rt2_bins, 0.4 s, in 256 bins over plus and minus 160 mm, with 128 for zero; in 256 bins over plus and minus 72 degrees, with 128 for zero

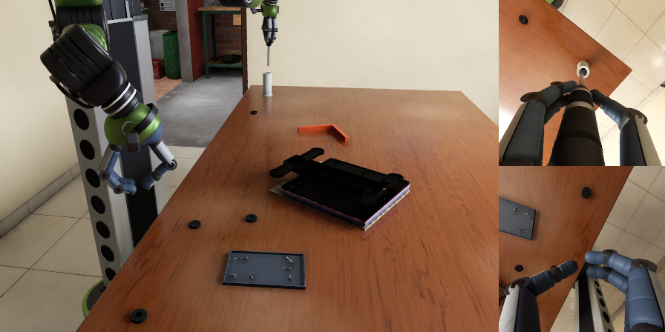R 371 -390 173, -2 -5 -100, -65 -76 5, 9, tips 0 -14 130, 12 13 131, -12 13 131. L -19 787 249, -2 -5 -100, -76 64 -1, 19, tips 0 19 144, 12 -15 146, -12 -20 146. Base. Camera 863 -829 511, -47 77 -42, 86 52 -2

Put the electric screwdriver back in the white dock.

0 128 128 128 128 128 128 236 128 128 128 128 128 128 128 128 128 127 128 128 128 128 128 246 128 128 128 128 128 128 128 128 128 128 128 128
